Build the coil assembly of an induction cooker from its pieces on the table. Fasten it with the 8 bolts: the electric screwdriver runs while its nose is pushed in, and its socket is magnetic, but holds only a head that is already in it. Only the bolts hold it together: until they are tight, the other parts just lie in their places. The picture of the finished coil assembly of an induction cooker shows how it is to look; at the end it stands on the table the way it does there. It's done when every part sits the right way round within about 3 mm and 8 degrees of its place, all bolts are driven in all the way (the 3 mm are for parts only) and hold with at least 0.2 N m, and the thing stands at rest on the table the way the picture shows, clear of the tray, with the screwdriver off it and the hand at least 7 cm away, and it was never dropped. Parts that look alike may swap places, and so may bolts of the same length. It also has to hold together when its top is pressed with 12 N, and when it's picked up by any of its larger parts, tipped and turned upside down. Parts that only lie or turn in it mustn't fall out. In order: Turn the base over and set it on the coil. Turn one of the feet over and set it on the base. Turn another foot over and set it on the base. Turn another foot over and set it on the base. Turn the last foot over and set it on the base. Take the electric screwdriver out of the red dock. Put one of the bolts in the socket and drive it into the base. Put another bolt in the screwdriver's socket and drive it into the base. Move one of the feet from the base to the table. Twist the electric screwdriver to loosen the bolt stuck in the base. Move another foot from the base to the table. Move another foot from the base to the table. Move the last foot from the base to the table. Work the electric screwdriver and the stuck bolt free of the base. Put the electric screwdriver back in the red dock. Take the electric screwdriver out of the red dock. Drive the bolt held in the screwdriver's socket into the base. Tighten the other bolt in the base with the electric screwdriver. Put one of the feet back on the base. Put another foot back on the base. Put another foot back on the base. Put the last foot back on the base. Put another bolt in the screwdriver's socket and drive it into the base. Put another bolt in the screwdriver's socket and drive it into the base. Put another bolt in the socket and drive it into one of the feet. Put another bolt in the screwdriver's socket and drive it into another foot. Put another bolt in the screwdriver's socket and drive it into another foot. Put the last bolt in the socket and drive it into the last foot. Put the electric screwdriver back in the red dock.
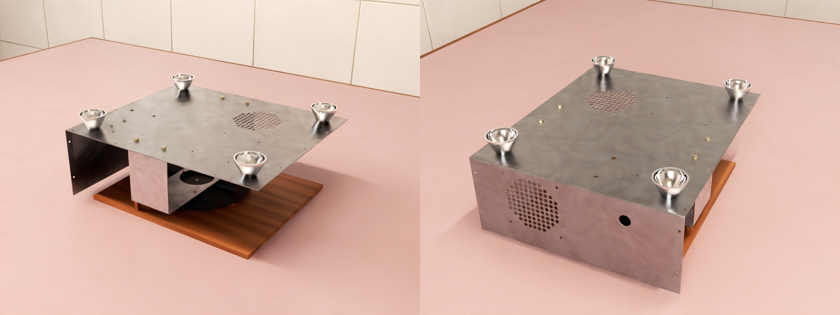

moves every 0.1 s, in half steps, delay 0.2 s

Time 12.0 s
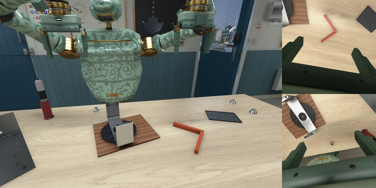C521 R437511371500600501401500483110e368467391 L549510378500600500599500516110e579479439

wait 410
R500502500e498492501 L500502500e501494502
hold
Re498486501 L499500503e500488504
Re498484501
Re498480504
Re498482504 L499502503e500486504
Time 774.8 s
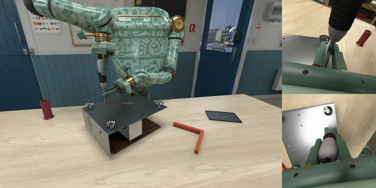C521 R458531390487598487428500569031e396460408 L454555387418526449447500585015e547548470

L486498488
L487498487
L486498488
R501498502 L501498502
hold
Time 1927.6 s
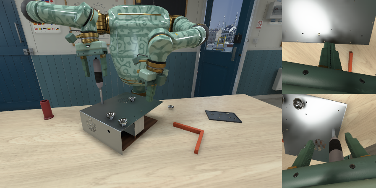C521 R455531384507600494402508520070e386466415 L509555372486598513572501569000e567491416

hold
hold
hold
hold
hold
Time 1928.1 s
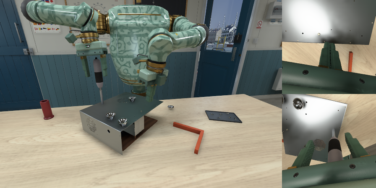C521 R455531384507600494402508520070e386466415 L509555372486598513572501569000e567491416

hold
hold
hold
hold
hold
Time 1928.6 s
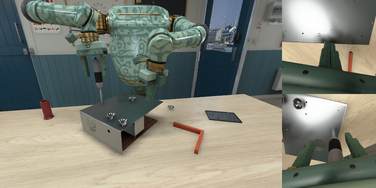C521 R455531384507600494402508520070e386466415 L509555372486598513572501569000e567491416

hold
hold
hold
hold
hold
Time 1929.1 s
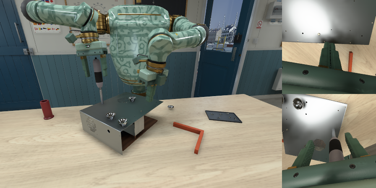C521 R455531384507600494402508520070e386466415 L509555372486598513572501569000e567491416

hold
hold
hold
hold
hold
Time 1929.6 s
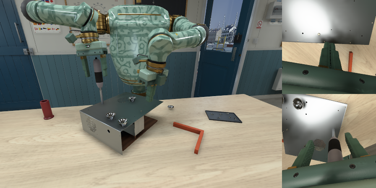C521 R455531384507600494402508520070e386466415 L509555372486598513572501569000e567491416

hold
hold
hold
hold
hold
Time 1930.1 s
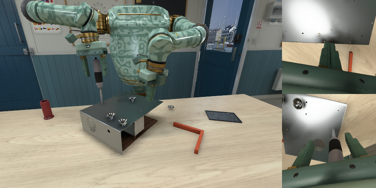C521 R455531384507600494402508520070e386466415 L509555372486598513572501569000e567491416

hold
hold
hold
hold
hold
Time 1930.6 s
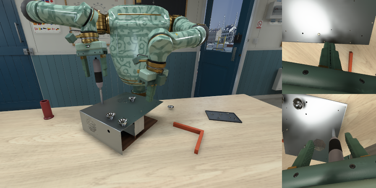C521 R455531384507600494402508520070e386466415 L509555372486598513572501569000e567491416

hold
hold
hold
hold
hold
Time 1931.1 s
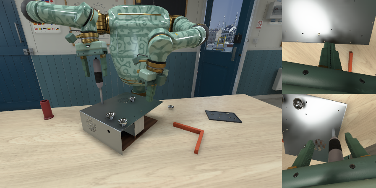C521 R455531384507600494402508520070e386466415 L509555372486598513572501569000e567491416

hold
hold
hold
R500498500
R501490497
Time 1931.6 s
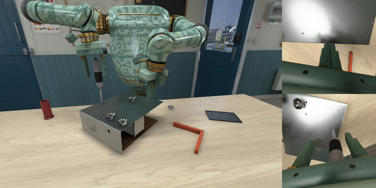C521 R455531384507600494402508520070e386466415 L509555372486598513572501569000e567491416

R498478492
R496466489
R496456486500500500484
R503462477500506500500
R514478468502512499500
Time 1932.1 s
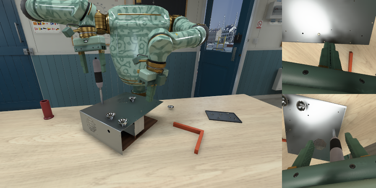C521 R454524381507600494402508520070e386463415 L509555372486598513572501569000e567491416

R527498460503522498500
R540516453505530497500
R546526449505532497500
R551528449505534497500
R553528448505536497500
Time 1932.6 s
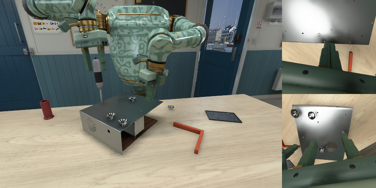C521 R464526368508600498411508544054e396464407 L509555372486598513572501569000e567491416

R553528448505538497500
R550530447505536497500
R547532446504536500500
R542538449504536500500
R535544458503536498500
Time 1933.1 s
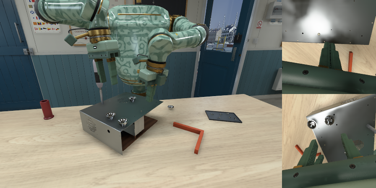C521 R477533355509600501429505570054e415470398 L509555372486598513572501569000e567491416

R530554468503536498500
R525562476506536499500
R521566480504530500500
R516566488503524501500
R510554494500516500500
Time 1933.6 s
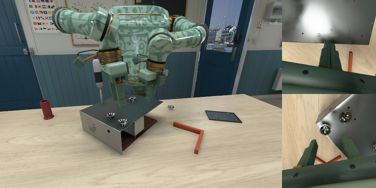C521 R485549346510599505455501589054e431480395 L509555372486598513572501569000e567491416

R503536498
R500518500
R501506502500500500500
hold
hold
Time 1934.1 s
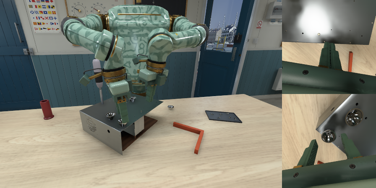C521 R487557345510599504462500592054e435485396 L509555372486598513572501569000e567491416

hold
hold
hold
hold
hold
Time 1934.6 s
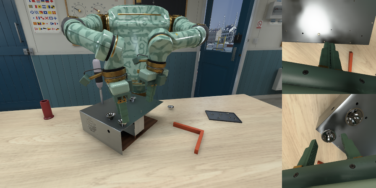C521 R487557345510599504462500592054e435485396 L509555372486598513572501569000e567491416

hold
hold
hold
hold
R498506501
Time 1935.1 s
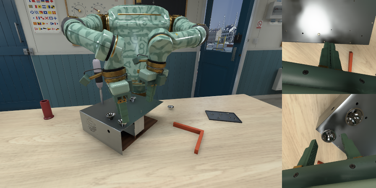C521 R487557345510599504462500592054e435485396 L509555372486598513572501569000e567491416

R498516501
R498522501
R499522503
R501514502
R500504500499500498477
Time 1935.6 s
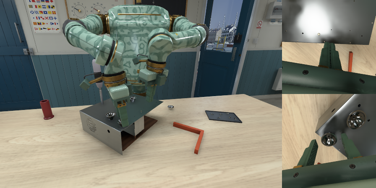C521 R486562345510599505462500592054e436488396 L509555372486598513572501569000e567491416

hold
R498500501500500500500
R501500502
hold
R501500502500500500495
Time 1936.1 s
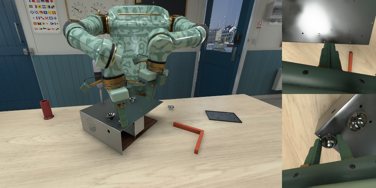C521 R486563345511599504462500592035e436488397 L509555372486598513572502569000e567491416

hold
hold
hold
Re502492499
hold
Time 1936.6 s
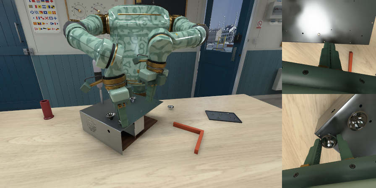C521 R486563345511599504462500592035e436488397 L509555372486598513572501569000e567491416

hold
R498494501
R497482502
R489468504
R474458511
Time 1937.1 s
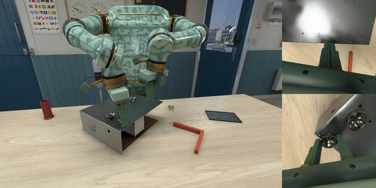C521 R486561345511599504462500592035e435486396 L509555372486598513572501569000e567491416

R449460516
R421474524
R405496529
R405526531
R408544529
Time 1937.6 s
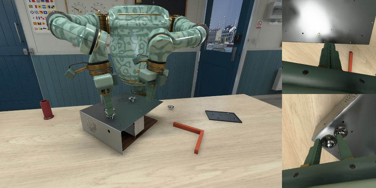C521 R470554350511599504462501592035e415481399 L509555372486598513572502569000e567491416

R408548529
R408544529
R406544530
R407544528
R409546524
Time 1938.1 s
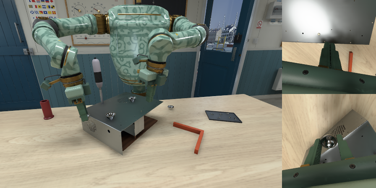C521 R444566358511599504462500592035e396485408 L509555372486598513572502569000e567491416

R415550521
R422552521
R437548519
R461542512
R485536506
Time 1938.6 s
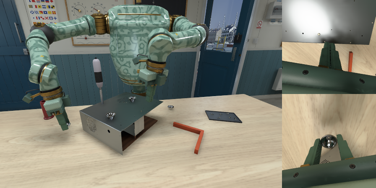C521 R421582363511599504462500592035e387490417 L509555372486598513572502569000e567491416

R498530504
R502522503
hold
hold
hold
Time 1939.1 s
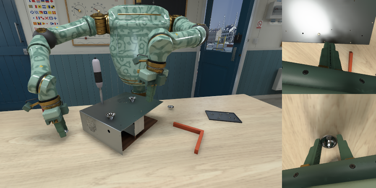C521 R420588364511599504462500592035e388494417 L509555372486598513572501569000e567491416

hold
R500500500
hold
hold
hold
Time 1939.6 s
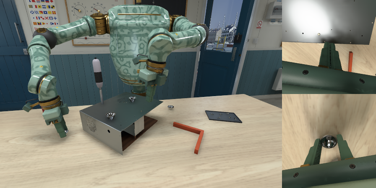C521 R420588364511599504462500592035e388494417 L509555372486598513572501569000e567491416

hold
hold
hold
hold
hold
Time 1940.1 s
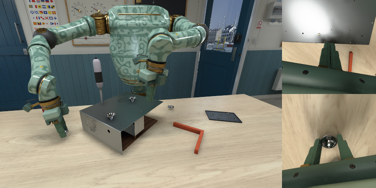C521 R420588364511599504462500592035e388494417 L509555372486598513572501569000e567491416

hold
hold
hold
hold
hold
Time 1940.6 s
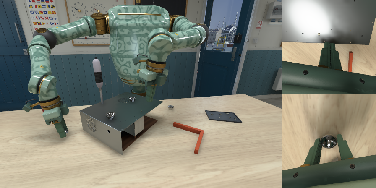C521 R420588364511599504462500592035e388494417 L509555372486598513572501569000e567491416

hold
hold
hold
hold
R500500504
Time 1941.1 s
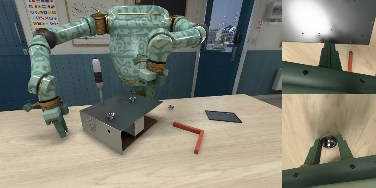C521 R420588364511599504462500592035e388494417 L509555372486598513572501569000e567491416

R500502504
R499502503
R500502500
R500502500
hold
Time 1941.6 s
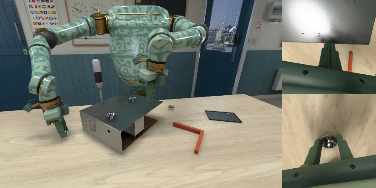C521 R420589364511599504462500592035e388494417 L509555372486598513572501569000e567491416

hold
hold
hold
hold
hold
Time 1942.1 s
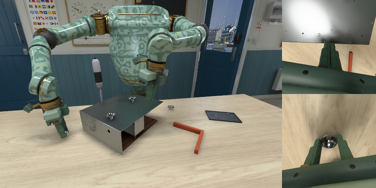C521 R420589364511599504462500592035e388494417 L509555372486598513572501569000e567491416

hold
hold
hold
hold
hold
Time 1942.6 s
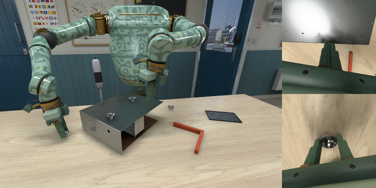C521 R420589364511599504462500592035e388494417 L509555372486598513572501569000e567491416

hold
hold
hold
hold
hold
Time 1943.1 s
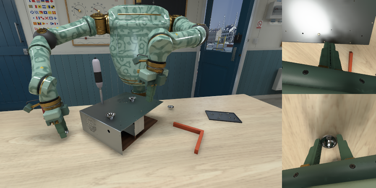C521 R420589364511599504462500592035e388494417 L509555372486598513572501569000e567491416

hold
hold
hold
hold
hold
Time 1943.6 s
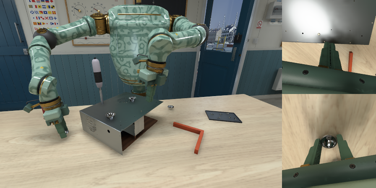C521 R420589364511599504462500592035e388494417 L509555372486598513572501569000e567491416

hold
hold
hold
hold
hold
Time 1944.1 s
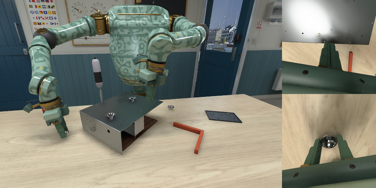C521 R420589364511599504462500592035e388494417 L509555372486598513572501569000e567491416

hold
hold
R501500502499500498519
hold
hold
